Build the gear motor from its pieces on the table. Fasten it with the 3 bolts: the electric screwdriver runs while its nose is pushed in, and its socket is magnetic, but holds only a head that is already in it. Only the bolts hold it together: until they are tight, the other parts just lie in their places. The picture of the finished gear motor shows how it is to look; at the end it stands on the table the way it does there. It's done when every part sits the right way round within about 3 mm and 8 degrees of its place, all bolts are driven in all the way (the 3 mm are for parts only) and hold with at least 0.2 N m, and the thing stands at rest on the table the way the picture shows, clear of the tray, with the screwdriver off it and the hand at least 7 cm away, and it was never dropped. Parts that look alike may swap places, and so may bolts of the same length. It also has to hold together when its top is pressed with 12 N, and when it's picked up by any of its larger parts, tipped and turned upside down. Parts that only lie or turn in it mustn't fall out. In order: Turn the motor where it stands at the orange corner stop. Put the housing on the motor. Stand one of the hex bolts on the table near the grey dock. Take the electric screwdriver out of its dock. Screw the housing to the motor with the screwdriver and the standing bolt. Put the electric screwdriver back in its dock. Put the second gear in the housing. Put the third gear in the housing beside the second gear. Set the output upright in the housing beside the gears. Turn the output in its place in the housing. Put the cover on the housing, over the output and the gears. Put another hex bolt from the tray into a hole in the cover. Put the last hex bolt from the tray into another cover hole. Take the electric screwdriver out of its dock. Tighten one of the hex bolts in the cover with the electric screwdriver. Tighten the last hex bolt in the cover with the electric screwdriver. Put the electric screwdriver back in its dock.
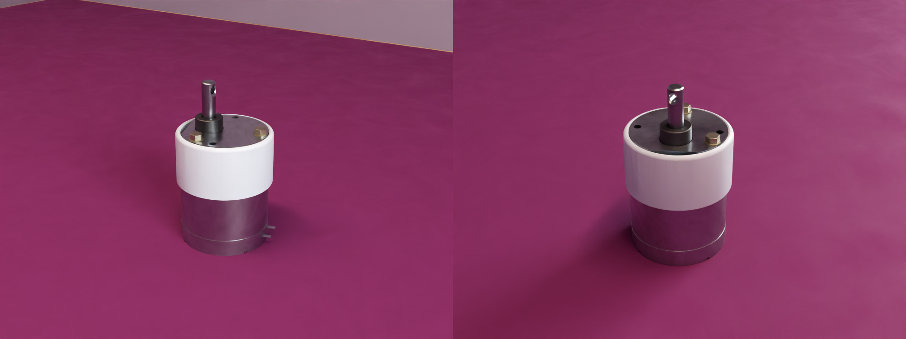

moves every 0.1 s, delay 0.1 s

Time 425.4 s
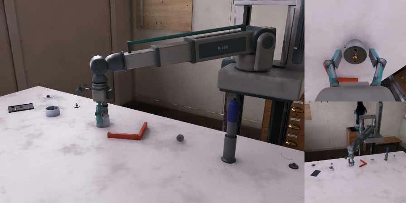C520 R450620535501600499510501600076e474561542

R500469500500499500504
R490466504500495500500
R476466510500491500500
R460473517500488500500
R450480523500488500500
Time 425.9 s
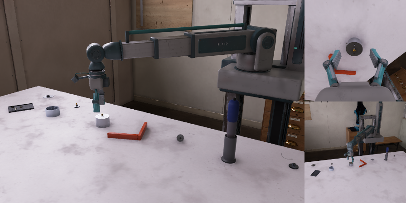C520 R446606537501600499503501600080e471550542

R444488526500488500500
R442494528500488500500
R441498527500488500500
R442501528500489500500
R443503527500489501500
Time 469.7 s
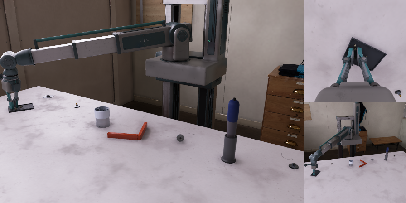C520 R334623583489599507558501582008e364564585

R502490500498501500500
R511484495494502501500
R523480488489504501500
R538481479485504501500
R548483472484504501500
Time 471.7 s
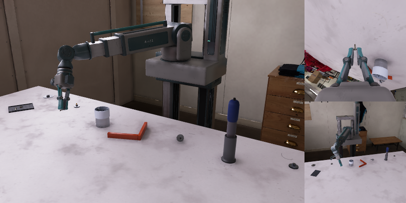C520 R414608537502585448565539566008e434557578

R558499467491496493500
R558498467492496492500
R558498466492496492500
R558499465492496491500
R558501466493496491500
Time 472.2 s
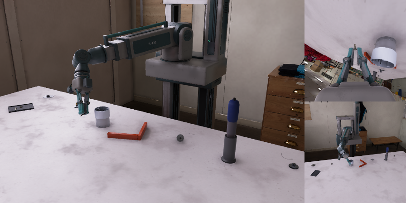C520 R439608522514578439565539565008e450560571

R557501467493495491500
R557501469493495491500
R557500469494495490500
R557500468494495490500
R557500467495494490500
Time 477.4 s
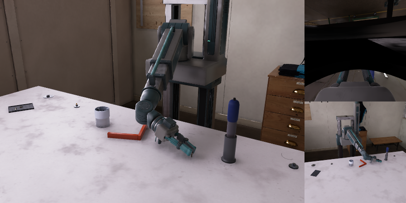C520 R535621470568533435569499572008e503592528

hold
R500501500
R500501500
hold
R500501500
R500501500
hold
R500501500
R500501500
hold
R500501500
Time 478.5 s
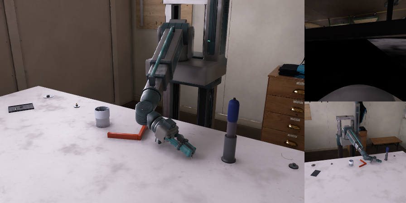C520 R535622470568533435569499572008e503593527

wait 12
R500501500500500500515
R500501500500500500505
hold
hold
hold
hold
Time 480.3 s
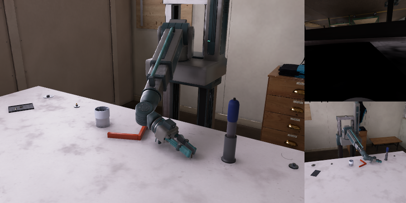C520 R535622470569533435569499572013e503593528

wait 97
R500499500
R500493500500500501500
R501485501500499502500
R501478501498495505500
R502473501497491509540
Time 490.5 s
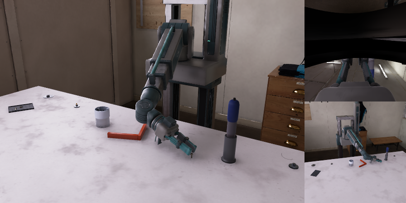C520 R536618470569534436568501574014e503589528

R503469499495487513540
R505467499495486515540
R507467500495485516540
R508468500495484517528
R510468500495484517500
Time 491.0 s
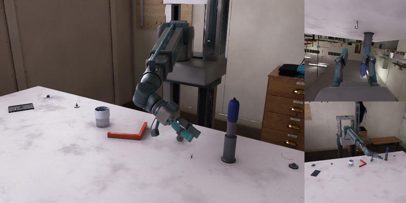C520 R538604470572546448549520585056e503573522

R511468498496484517500
R512468498496484517500
R514469497497484517500
R515470498497485517500
R515471498498485517500
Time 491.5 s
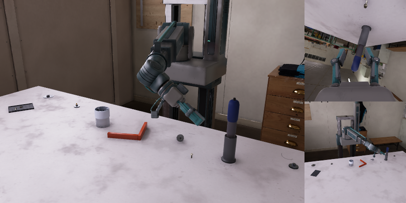C520 R542592469570560461523533591056e507558516

R516471498498485518500
R517471497498485518500
R519472497498485518500
R519473497499485518500
R519474498500486518500
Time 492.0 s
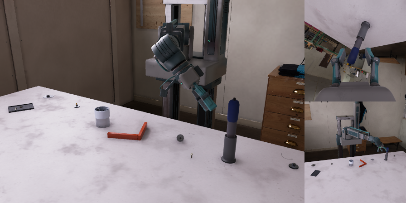C520 R551579468557578474490538592056e521536507

R519475498501486519500
R520475498501487519500
R521476497501487519500
R521479496502487520500
R522482496503488520500
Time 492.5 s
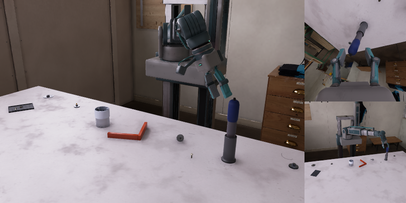C520 R559569467537592485462530587056e538521500

R522486496504489520500
R520491497505490520500
R516497498507491520500
R512504498507493519500
R507514498507495514500
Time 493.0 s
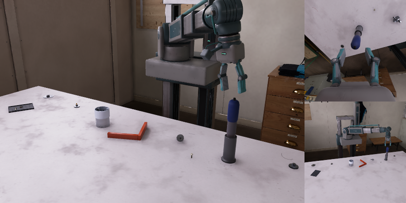C520 R566565466512599495444511582056e554514493

R503522499505497510500
R500531500
R500537501
R500536501
R500530500
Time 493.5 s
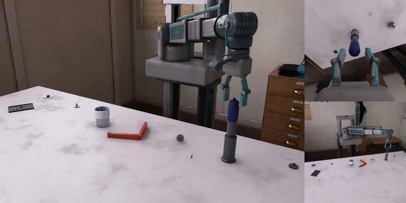C520 R567578466501600500440500580056e563524489

R500518500
hold
hold
hold
R500500500
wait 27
R500501500
R501502498
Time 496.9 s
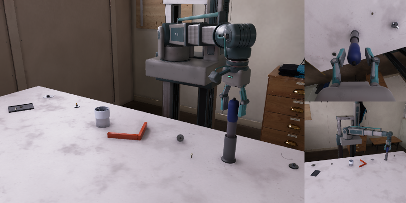C520 R567583466501600500440501580056e563528489

R501504497
R500505497
R500505499
hold
hold
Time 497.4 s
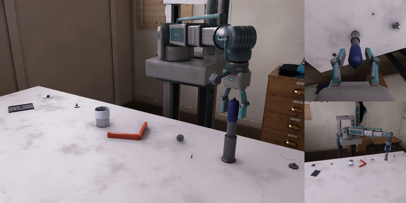C520 R567584465501600500440500580056e563530489

R500500500500500500460
R500500500500500500460
R500500500500500500460
hold
R500500500500500500460
R500500500500500500490
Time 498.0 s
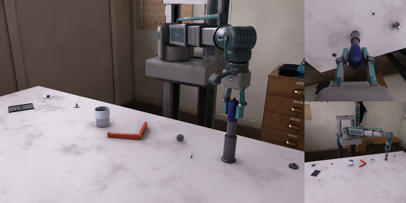C520 R567585465501600500440500580034e563530489

R500500500500500500490
R500500500500500500490
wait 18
R500499500
R500493500
R500484500
R500471500
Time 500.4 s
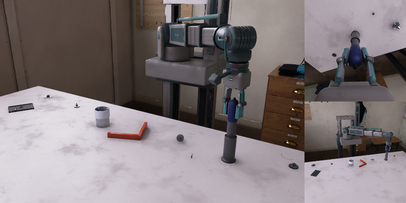C520 R567584465501600500440500580034e563530489

R500461500
R500454500
R500452500
R500459500498501500500
R500470500496502501500
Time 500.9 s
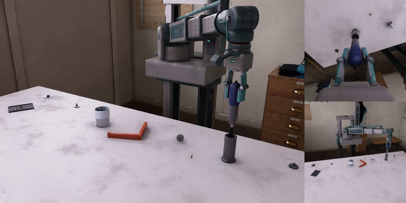C520 R567569465501600500440501580034e563516488

R497482500491504503500
R493489500486505504500
R489494500482506504500
R486496500480507504500
R485499500479507504500
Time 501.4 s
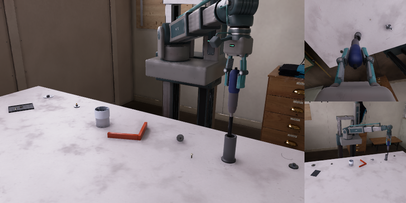C520 R566560465497599486445510583034e563510496

R484500499478506504500
R484500500478504504500
R483500500477504504500
R484499500477503504500
R484499500477502504500
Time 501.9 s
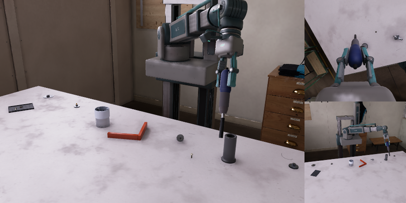C520 R559561464489589456451534580034e561515513

R485499500478501503500
R486500501480500503500
R490499501483500502500
R493499501487499502500
hold
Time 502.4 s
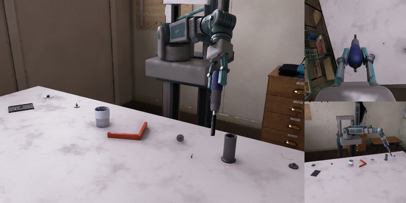C520 R552561464484569429450556566034e557526529

hold
R500499500499500500500
R500499500
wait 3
R500499501499500500500
hold
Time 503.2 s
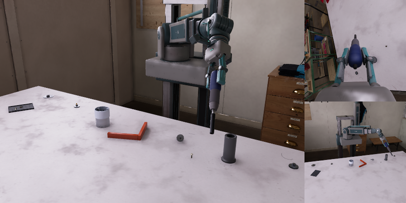C520 R552560464485566427449559563034e556527530

hold
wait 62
R499500500501501500500
R498501500503503500500
R495503501507505499500
R492505501511508498500
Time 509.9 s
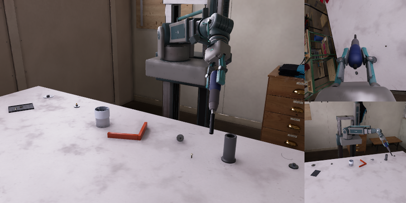C520 R551561464484567427450558564034e556526529

R488506502515510497500
R486507502517511496500
R485507503518511495500
R484508503518510494500
R483508504518510494500
